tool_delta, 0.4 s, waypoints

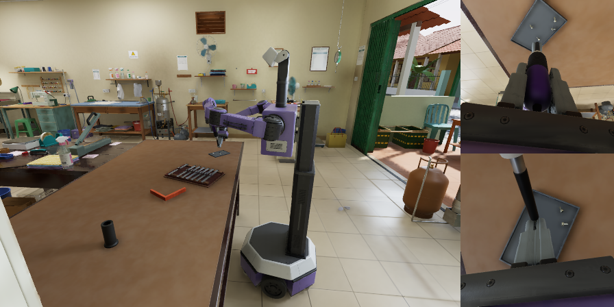R -90 512 1678, -20 77 -60, -95 0 31, 2. L -114 364 1598, 12 91 41, -90 -7 42, 30. Base. Camera 581, 0 33 95, 100 0 0

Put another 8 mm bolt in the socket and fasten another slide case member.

R502500500500501500498 L500500500500499558470 B500500500
